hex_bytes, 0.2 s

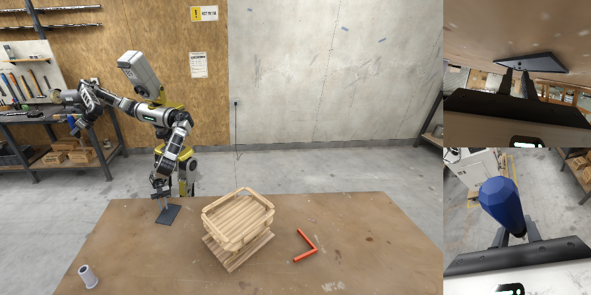R -864 507 1092, -80 60 -2, -2 0 100, 32. L -368 911 871, 31 56 -77, 93 0 37, 20. Base. Camera 944, -2 51 86, 100 4 0

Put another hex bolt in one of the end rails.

800800800800800800CD080B7FF808800800800DF5800800800
